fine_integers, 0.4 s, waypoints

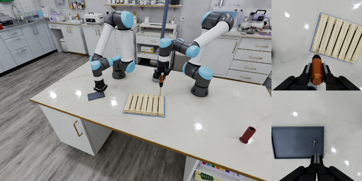R 435 -390 43, -1 0 -100, -69 73 1, 0. L 271 102 214, 1 1 -100, 50 -87 0, 29. Camera 1223 292 805, -73 -32 -60, -39 92 -3
43479,-38988,4288,11607,-29127,-67,0,27080,10208,21413,-30337,-8084,-240,2879

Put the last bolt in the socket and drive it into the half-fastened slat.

43475,-39124,3422,11714,-29126,-56,0,27135,10196,21474,-30341,-8084,-223,1000
